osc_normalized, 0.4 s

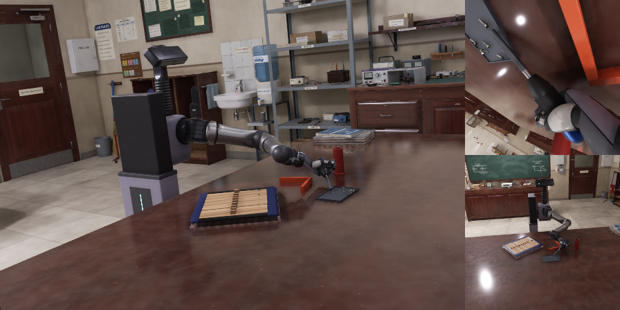R 170 -738 71, 45 -86 24, 34 -8 -94, 0, tips 13 41 102, 18 49 103, 3 36 103, -10 42 100. Base. Camera -1496 -1586 526, 76 61 -20, 60 -79 -11

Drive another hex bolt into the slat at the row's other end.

[-0.009, -0.002, -0.018, 0.000, 0.000, 0.000, 1.00, 0.000, 0.000, 0.000, 0.000, 0.000, 0.000, 0.002, -0.003, -0.004, 0.000, 0.000, 0.000, 0.000, 0.000, 0.000]
